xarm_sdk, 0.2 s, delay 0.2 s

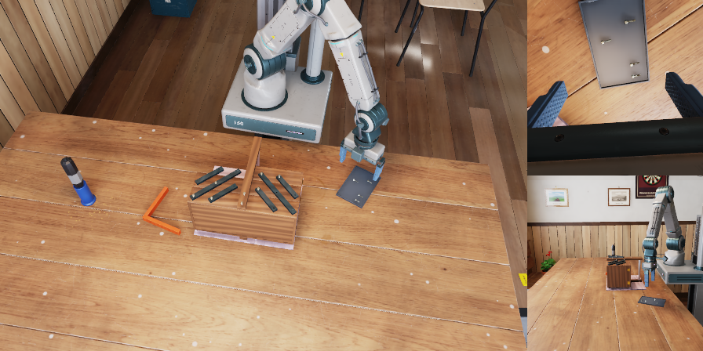R 296 358 879, -2 4 -100, 44 90 3, 110. Base. Camera 1179 246 1937, -59 -13 -80, -22 98 0
arm.set_servo_cartesian([296.5, 357.8, 879.0, 178.3, -1.8, 154.3])
arm.set_gripper_position(850)
base.move(0.0, 0.0, 0.0)

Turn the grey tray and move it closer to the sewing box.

arm.set_servo_cartesian([283.2, 375.2, 817.8, 180.3, -0.1, 158.7])
